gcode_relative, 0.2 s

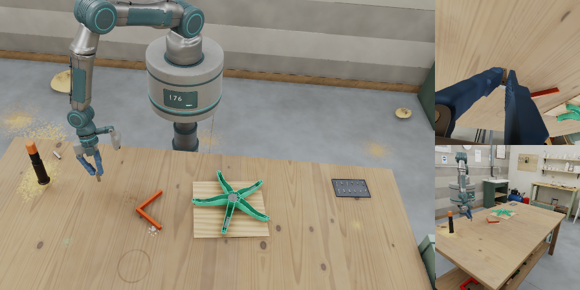R 485 -286 85, 24 18 -95, -28 95 11, 10. Base. Camera 1497 188 1283, -71 -1 -70, -7 100 6

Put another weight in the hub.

G91 G1 X4.5 Y34.5 Z5.3 A3.1 B2.0 C-6.6 S6.0
